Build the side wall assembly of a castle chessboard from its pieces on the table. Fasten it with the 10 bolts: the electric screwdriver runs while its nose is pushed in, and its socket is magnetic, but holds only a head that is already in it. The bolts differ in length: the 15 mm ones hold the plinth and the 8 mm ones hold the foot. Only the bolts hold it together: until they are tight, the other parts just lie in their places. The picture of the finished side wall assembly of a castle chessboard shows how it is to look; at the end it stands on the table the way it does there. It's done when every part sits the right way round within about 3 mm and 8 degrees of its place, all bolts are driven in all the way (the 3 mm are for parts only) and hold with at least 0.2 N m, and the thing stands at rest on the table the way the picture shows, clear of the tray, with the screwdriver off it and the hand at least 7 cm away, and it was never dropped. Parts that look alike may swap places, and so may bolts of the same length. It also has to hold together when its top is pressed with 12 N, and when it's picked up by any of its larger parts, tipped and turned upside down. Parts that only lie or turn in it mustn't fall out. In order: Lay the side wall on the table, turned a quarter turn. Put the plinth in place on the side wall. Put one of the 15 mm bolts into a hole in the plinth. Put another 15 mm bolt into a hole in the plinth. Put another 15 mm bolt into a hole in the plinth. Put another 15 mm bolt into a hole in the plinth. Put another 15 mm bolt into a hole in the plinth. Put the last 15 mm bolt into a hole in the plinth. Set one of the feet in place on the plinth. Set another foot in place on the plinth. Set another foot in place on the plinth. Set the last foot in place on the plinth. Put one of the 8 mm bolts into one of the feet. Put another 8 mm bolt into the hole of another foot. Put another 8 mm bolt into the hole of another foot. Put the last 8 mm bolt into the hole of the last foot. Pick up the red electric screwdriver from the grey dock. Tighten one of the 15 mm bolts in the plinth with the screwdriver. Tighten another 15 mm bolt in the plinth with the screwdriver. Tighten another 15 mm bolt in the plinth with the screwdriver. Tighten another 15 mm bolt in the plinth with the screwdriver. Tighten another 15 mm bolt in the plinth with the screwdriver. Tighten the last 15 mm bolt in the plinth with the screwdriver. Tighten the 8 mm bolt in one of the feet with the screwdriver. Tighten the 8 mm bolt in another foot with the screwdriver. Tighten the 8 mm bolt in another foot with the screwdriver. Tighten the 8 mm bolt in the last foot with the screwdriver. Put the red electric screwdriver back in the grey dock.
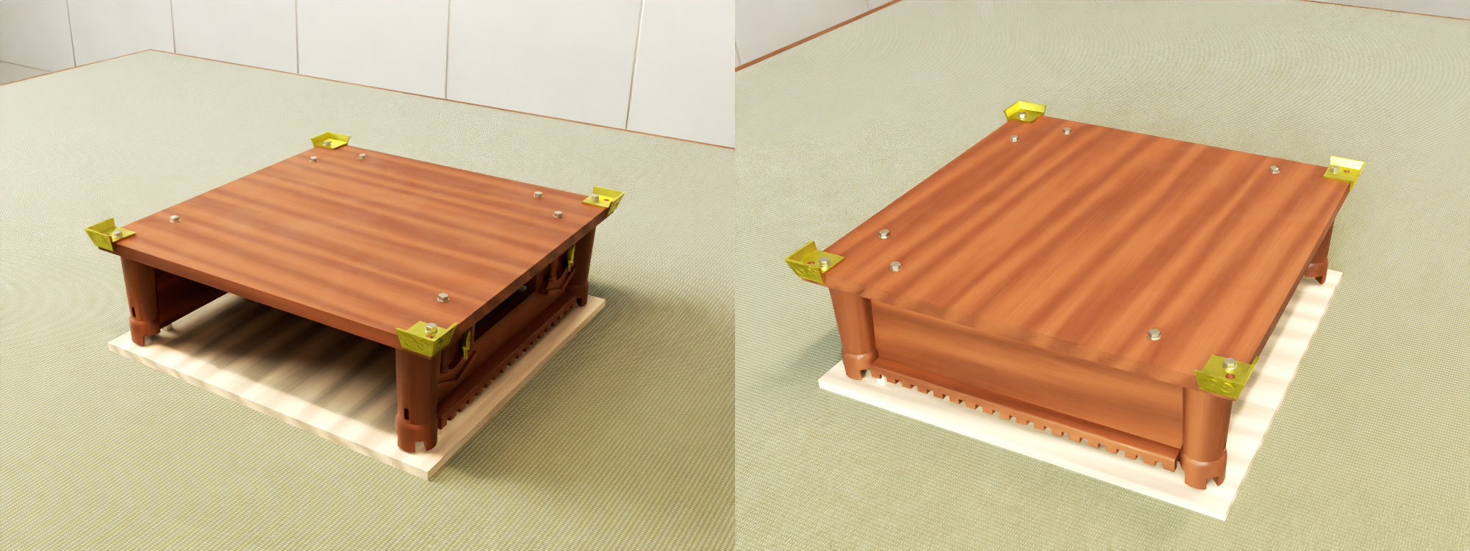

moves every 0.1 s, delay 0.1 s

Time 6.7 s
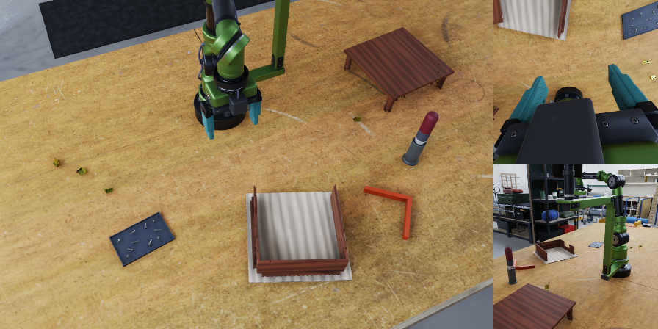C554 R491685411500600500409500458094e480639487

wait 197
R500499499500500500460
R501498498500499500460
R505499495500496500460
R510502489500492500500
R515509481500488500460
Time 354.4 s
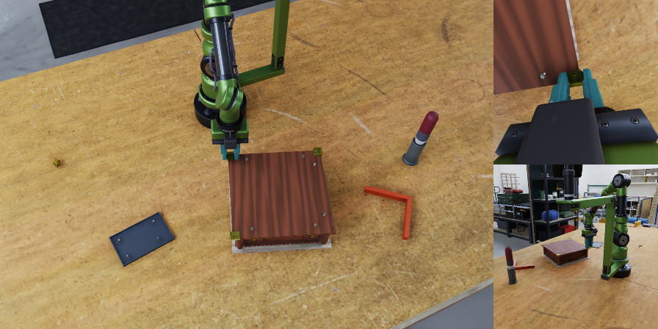C554 R488748438499600501400499493023e477638494

hold
hold
hold
hold
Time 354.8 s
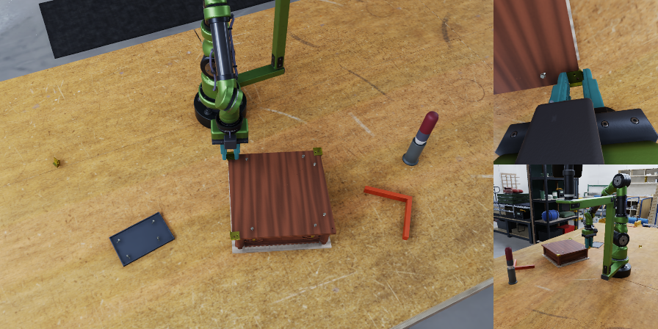C554 R488748438500600501400500493023e477638494

hold
R501502499499500500514
R501502499499500500510
hold
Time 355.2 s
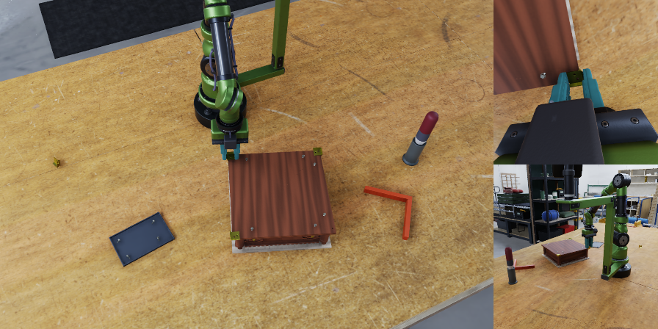C554 R488748438499600500400499493023e477638494

hold
hold
hold
R500500500500500500507
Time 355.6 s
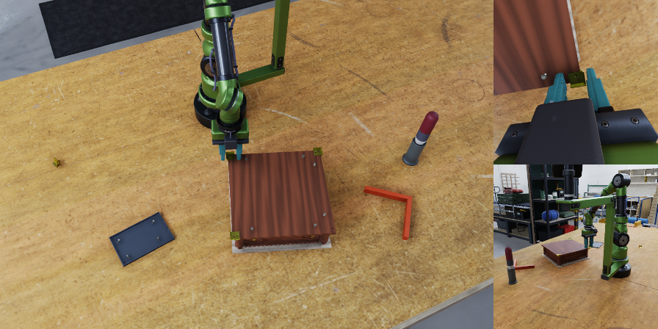C554 R489748438500600500400500493033e477638494

R500499500
R500497500
R500492501
R500487501
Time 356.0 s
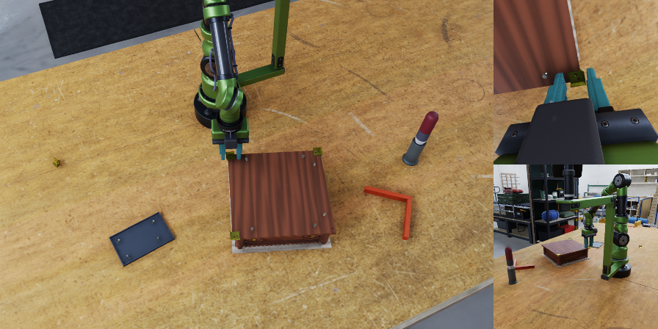C554 R489747438500600500400500493039e476638494

R500485501
R499487501
R499491500
R500495500
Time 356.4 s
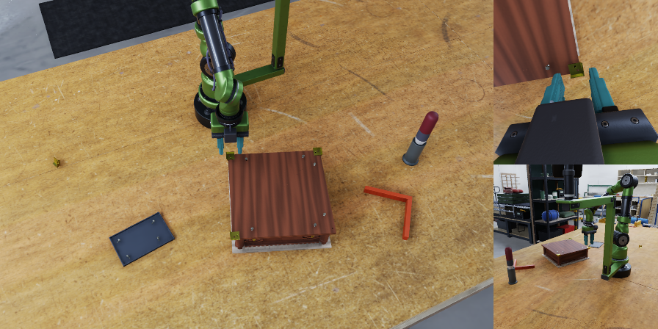C554 R488741438500600500400500493040e466639497

hold
R500499500
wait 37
R500500500500500500530
R499498500500499500500
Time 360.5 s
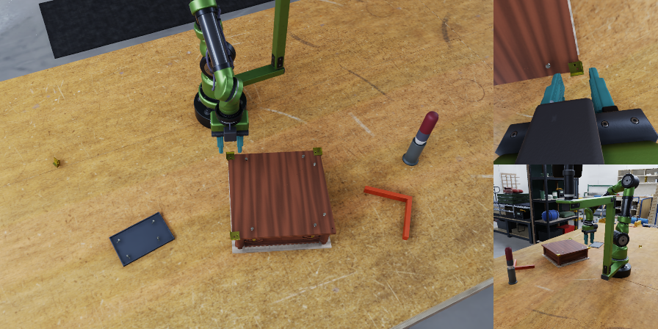C554 R489740438500600500400500493040e465639498

R497496500500498500500
R489494501501495500500
R480492502502490500500e479505507
R469492504503484500500
